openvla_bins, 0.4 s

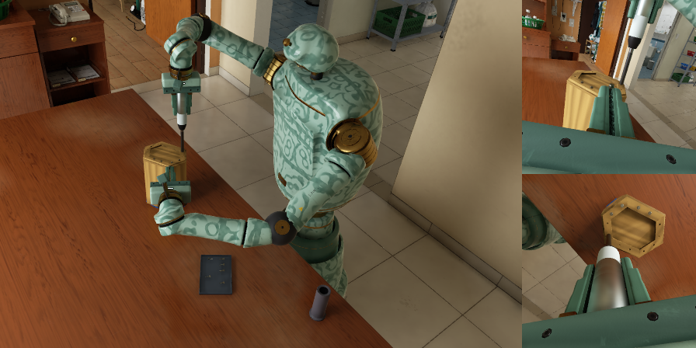R -248 -199 1464, -9 78 62, -96 9 -26, 31. L -271 -8 1395, -17 -63 76, 98 -4 19, 2. Base. Camera 1133, 9 -78 -62

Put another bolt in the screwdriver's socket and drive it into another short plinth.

128 128 128 128 128 128 0 128 128 128 128 128 128 12 128 128 128
